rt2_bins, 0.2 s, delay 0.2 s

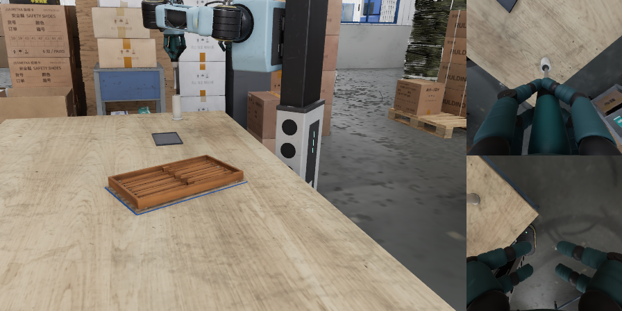R 395 -341 278, 0 0 -100, 1 -100 0, 30, tips 19 -23 109, 19 23 109, -19 23 109, -19 -23 109. L 483 -31 280, -2 -3 -100, 100 0 -2, 0, tips 22 2 129, 19 -8 132, -19 1 128, -19 10 133. Base. Camera -581 1316 411, 47 -82 -32, -87 -50 2

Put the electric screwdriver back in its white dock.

0 128 128 128 128 128 128 186 128 128 128 128 128 128 128 128 128 128 128 128 128 128 124 128 128 128 255 128 128 128 128 128 128 128 128 128 128 128 128 128 128 128
